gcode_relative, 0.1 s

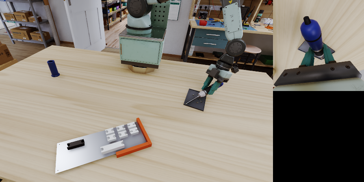R 243 394 814, 19 -23 -95, 78 63 0, 32. Camera 897 161 1247, -77 -16 -61, -23 97 3

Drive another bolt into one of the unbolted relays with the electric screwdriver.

G91 G1 X4.8 Y3.0 Z0.3 A0.0 B-0.1 C-2.7 S0.4
